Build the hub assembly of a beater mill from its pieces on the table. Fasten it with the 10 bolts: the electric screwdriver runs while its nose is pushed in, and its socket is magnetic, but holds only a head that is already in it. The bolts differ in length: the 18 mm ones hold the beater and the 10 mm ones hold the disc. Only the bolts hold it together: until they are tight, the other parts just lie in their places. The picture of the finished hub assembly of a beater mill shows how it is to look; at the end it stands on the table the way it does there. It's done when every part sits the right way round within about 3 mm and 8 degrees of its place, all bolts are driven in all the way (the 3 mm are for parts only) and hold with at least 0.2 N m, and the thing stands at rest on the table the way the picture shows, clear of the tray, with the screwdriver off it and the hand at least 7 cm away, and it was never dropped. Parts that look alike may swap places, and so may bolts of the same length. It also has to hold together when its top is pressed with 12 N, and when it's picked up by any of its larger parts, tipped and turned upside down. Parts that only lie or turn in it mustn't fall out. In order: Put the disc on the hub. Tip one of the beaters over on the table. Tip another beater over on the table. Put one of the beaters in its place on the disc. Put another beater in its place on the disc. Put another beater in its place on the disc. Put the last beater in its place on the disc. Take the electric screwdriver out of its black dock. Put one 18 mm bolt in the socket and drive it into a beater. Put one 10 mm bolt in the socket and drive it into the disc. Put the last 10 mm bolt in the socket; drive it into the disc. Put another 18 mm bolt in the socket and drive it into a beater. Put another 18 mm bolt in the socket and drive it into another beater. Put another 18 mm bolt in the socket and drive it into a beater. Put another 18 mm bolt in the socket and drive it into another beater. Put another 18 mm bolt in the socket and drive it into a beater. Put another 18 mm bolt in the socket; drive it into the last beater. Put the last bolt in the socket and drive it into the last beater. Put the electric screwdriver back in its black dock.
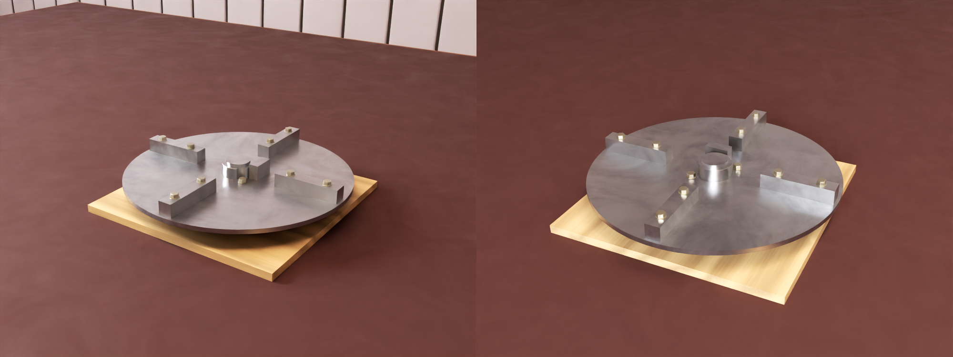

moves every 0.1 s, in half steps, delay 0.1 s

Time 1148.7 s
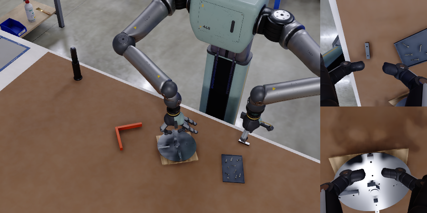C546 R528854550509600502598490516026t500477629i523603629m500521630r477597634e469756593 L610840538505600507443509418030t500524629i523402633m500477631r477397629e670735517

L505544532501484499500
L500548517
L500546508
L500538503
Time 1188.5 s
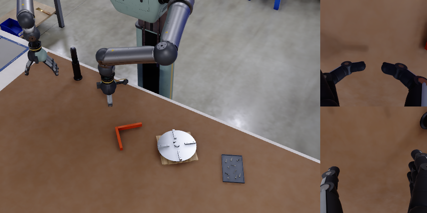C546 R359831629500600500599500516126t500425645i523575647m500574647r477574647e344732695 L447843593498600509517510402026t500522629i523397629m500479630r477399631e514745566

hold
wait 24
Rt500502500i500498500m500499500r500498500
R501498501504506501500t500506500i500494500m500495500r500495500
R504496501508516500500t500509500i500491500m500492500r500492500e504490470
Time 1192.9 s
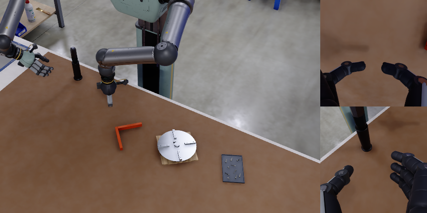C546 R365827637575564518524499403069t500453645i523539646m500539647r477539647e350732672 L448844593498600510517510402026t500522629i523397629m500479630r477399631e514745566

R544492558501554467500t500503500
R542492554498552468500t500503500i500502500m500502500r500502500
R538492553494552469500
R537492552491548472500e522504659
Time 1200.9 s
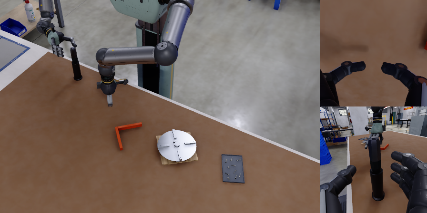C546 R387822666568505427427500432061t500459645i523538646m500538647r477538647e353741745 L447843593498600509517510402026t500522629i523397629m500479630r477399631e514746566

R528496468t500512498i500494499m500494499r500494499
R529496467t500519496i500489499m500490499r500490499
R526498470t500499500i500499500m500499500r500499500
R522498474t500494501i500503501r500503501
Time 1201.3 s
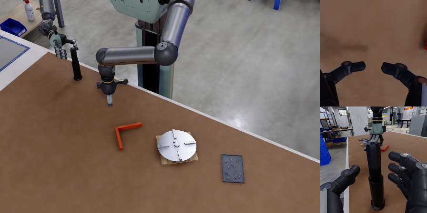C546 R392822659568505427427500432042t500471643i523531646m500532646r477531646e352742744 L447843593498600509517510402026t500522629i523397629m500479630r477399631e514746566

R518498481
R514498488m500503500
R508500494r500501500
hold
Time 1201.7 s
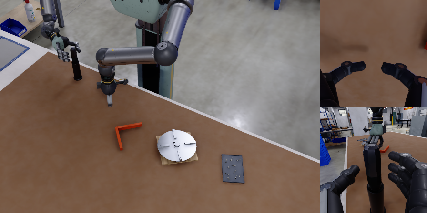C546 R395822655568505427427500432054t500463645i523536647m500535646r477536647e352743743 L447843593498600509517510402026t500522629i523397629m500479630r477399631e514746566

R503498500
hold
hold
Re504502507
hold
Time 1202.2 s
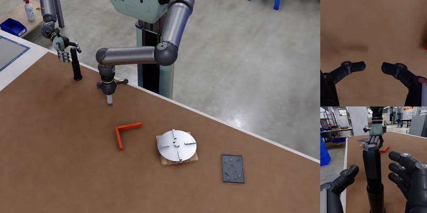C546 R395822655568505427427500432055t500463645i523536647m500536646r477536647e352743744 L447843593498600510517510402026t500522629i523397629m500479630r477399631e514746566

hold
R503498500
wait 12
Rt500503500i500497500m500498500r500497500
Rt500505500i500495500m500495500r500495500
Rt500505500r500495500
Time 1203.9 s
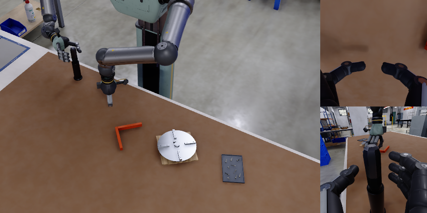C546 R395822655568505427427500432055t500463645i523536647m500536646r477536647e352743744 L447843593498600509517510402026t500522629i523397629m500479630r477399631e514746566

Rt500505500i500495500m500495500r500495500
Rt500505500i500495500m500495500r500495500
Rt500505500i500495500m500495500r500495500
Rt500506500i500495500m500495500r500494500
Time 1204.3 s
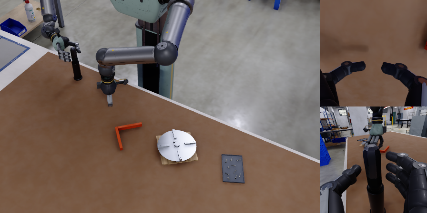C546 R395822655568505427427500432043t500469645i523529647m500530647r477529647e352743744 L447843593498600509517510402026t500522629i523397629m500479630r477399631e514746566

Rt500506500i500495500m500495500r500494500
Rt500506500i500495500m500495500r500494500
Rt500506500i500495500m500495500r500494500
Rt500506500i500495500m500495500r500494500
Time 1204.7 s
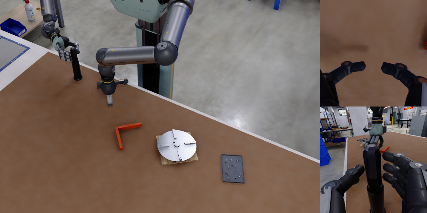C546 R395822655568505427427500432031t500475645i523524647m500524646r477522647e352743744 L447843593498600509517510402026t500522629i523397629m500479630r477399631e514746566

Rt500506500i500495500m500495500r500494500
Rt500501500i500495500m500495500r500499500
Rt500503499i500499500m500499500r500497499
Rt500514495i500494498m500495498r500492497
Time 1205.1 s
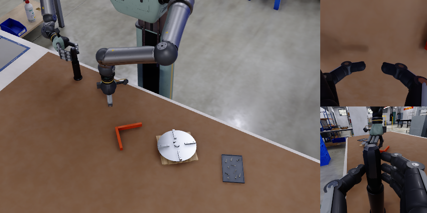C546 R395822655568505427427500432026t500477646i523520647m500520647r477520648e353743744 L447843593498600509517510402026t500522629i523397629m500479630r477399631e514746566

Rt500524489i500489496m500490496r500487495
Rt500529486i500486494m500486495r500484494
Rr500484494
Ri500485494
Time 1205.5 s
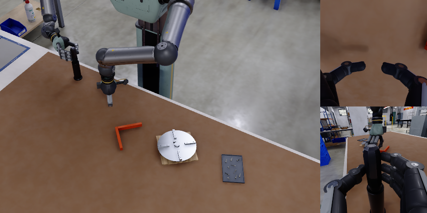C546 R396822655568505427427500432023t500479645i523520647m500520646r477520647e352743744 L447843593498600509517510402026t500522629i523397629m500479630r477399631e514746566

Ri500485495r500483494
Rt500526488
hold
hold
hold
hold
Rm500486495
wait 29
R501496501
R501490501
R503482500
R506474500
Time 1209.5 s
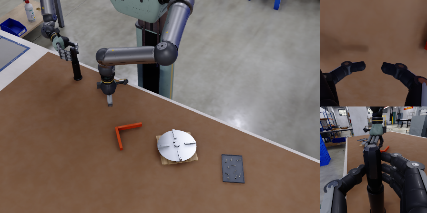C546 R395821655568505427427500432022t500479644i523520646m500520646r477520647e353742745 L447843593498600510517510402026t500522629i523397629m500479630r477399631e514746566

R506462500
R504452501
R503442503
R501434501
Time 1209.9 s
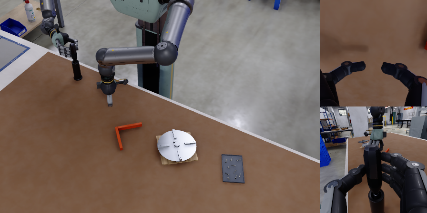C546 R396813655568506427427500432022t500479644i523520646m500520646r477520647e353734748 L447843593498600509517510402026t500522629i523397629m500479630r477399631e514746566

R501428501
R501428501
R500434500e516458524
R500444500
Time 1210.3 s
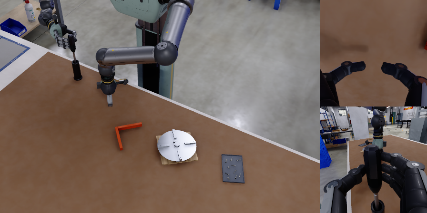C546 R395798655568506427427500432022t500479644i523520646m500520646r477520647e356723753 L447843593498600510517510402026t500522629i523397629m500479630r477399631e514745566

R500460500
R503476500
R503486500
Rt500526489
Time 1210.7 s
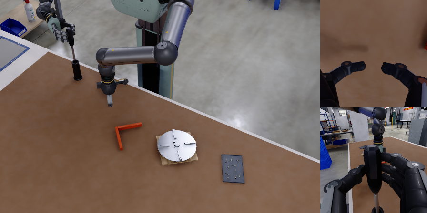C546 R395791655568506427427500432022t500479644i523520646m500520646r477520647e358719755 L447843593498600509517510402026t500522629i523397629m500479630r477399631e514745566

hold
hold
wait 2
Rm500485495 B500502500
B500507500
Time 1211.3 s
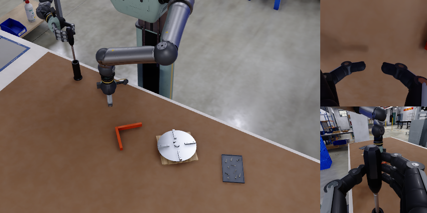C546 R395791655568505427427500432022t500479645i523520646m500520646r477520647e358719755 L448843593498600509517510402026t500522629i523397629m500479630r477399631e514745566

B500515500
B500523500
B501531500
B501538501
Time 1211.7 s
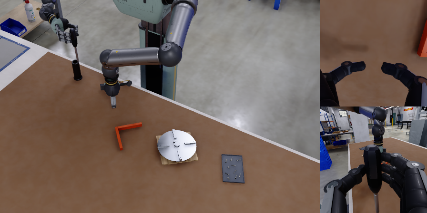C546 R403791651568505427427500432022t500479645i523520646m500520646r477519647e366719750 L455843588498600509517510402026t500522629i523397629m500479630r477399631e522745561

B501545501
B500551500
B500556500
B501561501
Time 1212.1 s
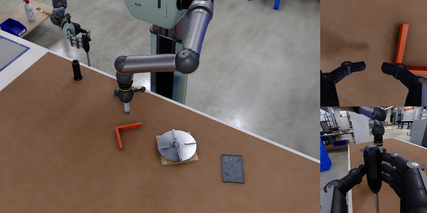C546 R422791640568505427427500432022t500479645i523520646m500520646r477519647e384719739 L474843577498600509517510402026t500522629i523397629m500479630r477399631e541745550

B501565501
B501568500
B501569500
B501571501
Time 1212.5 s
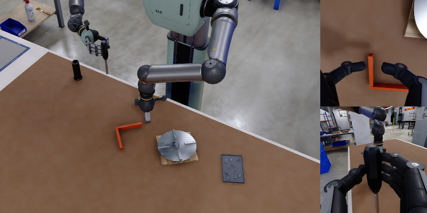C546 R444791627568506427427500431022t500479645i523520646m500520646r477519647e403719728 L496843564498600510517510402026t500522629i523397629m500479630r477399631e560745540

B501572501
B501573501
B501569500
B501567501
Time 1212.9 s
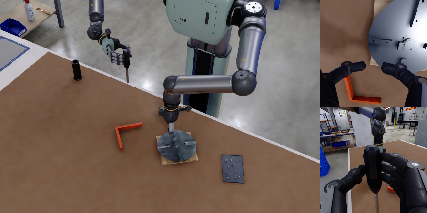C546 R471791611569506427427500431022t500479645i523520646m500520646r477519647e430719712 L524843549498600510517510402026t500522629i523397629m500479630r477399631e587745524

B501566501
B500560500
B500555500
B501550501
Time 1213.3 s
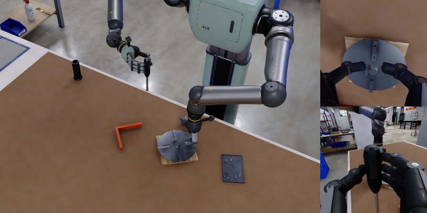C546 R498791596569506428427500431022t500479645i523520646m500520646r477519647e459719695 L550843534498600510517510402026t500522629i523397629m500479630r477399631e616745507

B501544501
B500538500
B500531500
B501524500
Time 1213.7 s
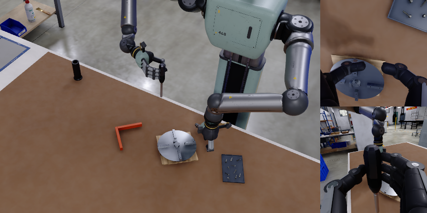C546 R511791588569506428428500431022t500479645i523520646m500520646r477519647e471719688 L564843526498600510517510402026t500522629i523397629m500479630r477399631e628745501

B501516500
hold
hold
hold
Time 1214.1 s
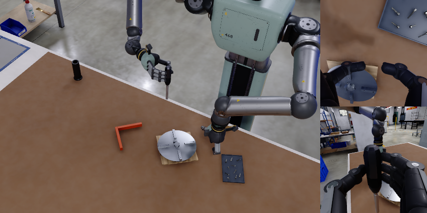C546 R516791585569506428428500431022t500479645i523520646m500520646r477519647e477719685 L569843523498600510517510402026t500522629i523397629m500479630r477399631e635745497

hold
hold
hold
hold
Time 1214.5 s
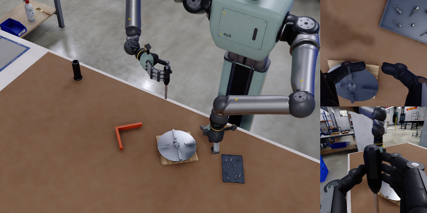C546 R515791586569505428428500431022t500479645i523520646m500520646r477519647e477719685 L568843524498600509517510402026t500522629i523397629m500479630r477399631e634745497

hold
hold
hold
hold
